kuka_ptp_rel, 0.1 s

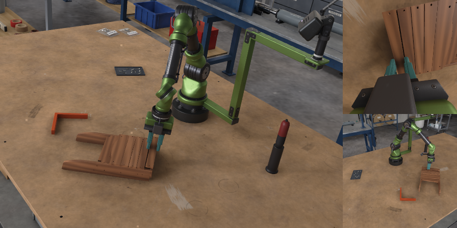R joints -16 26 19 109 -33 54 -15, 356 195 832, 7 -6 -100, 72 -69 10, 25. Camera 1159 1131 1696, -59 -63 -51, -77 62 11

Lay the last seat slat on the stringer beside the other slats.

PTP_REL {A1 0.04, A2 0.09, A3 -0.03, A4 0.04, A5 -0.01, A6 -0.16, A7 0.04}
GRIP(0.0)
